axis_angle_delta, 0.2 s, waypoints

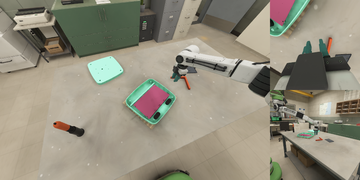R 854 -287 839, 1 4 -100, 99 -16 0, 30. Base. Head -20 56. Camera 509 171 1390, 52 -19 -83, -34 -94 0

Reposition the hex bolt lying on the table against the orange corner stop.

position: -3.0 -4.2 -1.0; rotation: -0.13 0.05 -0.99 3.5
